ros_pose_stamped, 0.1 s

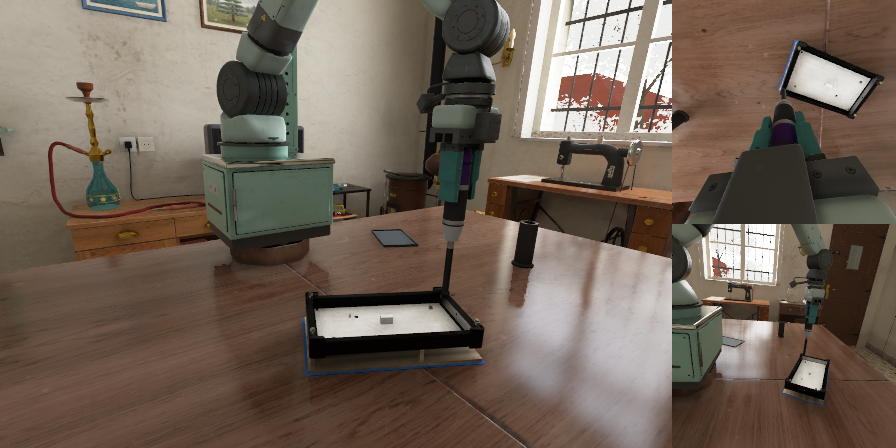R 452 120 216, -1 0 -100, 8 -100 0, 32. Camera 793 -322 307, -81 53 -27, 54 84 2
pose: {position: {x: 0.4519, y: 0.1201, z: 0.2165}, orientation: {x: 0.999, y: 0.038, z: -0.003, w: 0.001}}
gripper: {position: 0.0323}

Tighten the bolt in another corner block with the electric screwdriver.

pose: {position: {x: 0.4554, y: 0.1184, z: 0.2283}, orientation: {x: 0.999, y: 0.038, z: -0.002, w: 0.001}}
gripper: {position: 0.0222}
